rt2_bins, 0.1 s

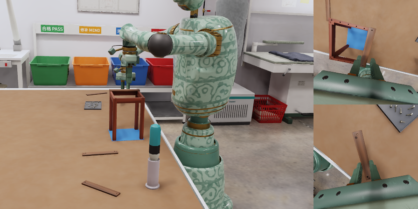R 371 -317 67, 2 15 -99, 82 -56 -7, 22. L 410 141 247, 0 0 -100, 5 -100 0, 27. Base. Camera 604 1670 588, -20 -94 -28, -98 20 5

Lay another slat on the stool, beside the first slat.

0 131 142 140 144 122 143 217 128 127 128 126 128 130 186 128 128 128
